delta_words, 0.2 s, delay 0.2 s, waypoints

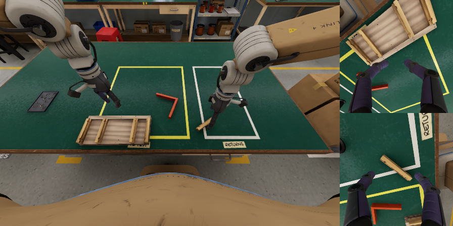R 187 442 264, 1 100 -1, -31 -1 -95, 95, tips 0 -59 149, 0 52 151. L -241 372 290, 0 100 0, -87 0 50, 35, tips 0 26 146, 0 -26 146. Base. Head 0 57. Camera 514, 0 84 54, 100 0 0

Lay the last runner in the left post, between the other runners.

R left 3 down 17 ccw 29 close 16t500510498i500491497 L right 0 open 1t500500500i500500500 B500501500 E499500
